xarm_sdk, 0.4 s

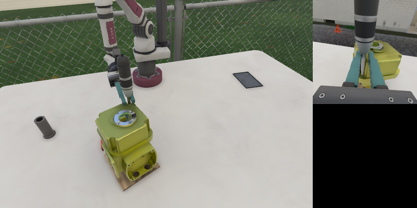R 420 -129 206, 98 13 -15, 13 -99 0, 17. Camera 866 -125 561, -74 15 -65, 22 97 -4
arm.set_servo_cartesian([420.3, -129.4, 206.1, -178.3, -81.6, 6.0])
arm.set_gripper_position(179)

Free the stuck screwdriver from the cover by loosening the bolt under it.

arm.set_servo_cartesian([420.2, -130.2, 206.1, -178.8, -81.6, 0.7])
arm.set_gripper_position(177)
